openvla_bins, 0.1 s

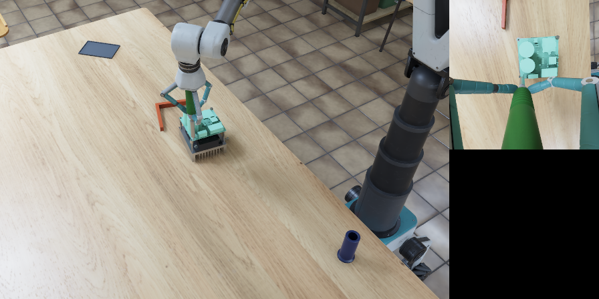R -95 -93 1430, 0 65 76, 98 13 -11, 21, tips 0 -18 165, 13 6 165, -16 8 166. Base. Camera 1141, 1 -69 -72

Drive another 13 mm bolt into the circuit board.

128 128 128 128 128 128 9 128 128 128 128 128 128 128 128 128 128 128 128
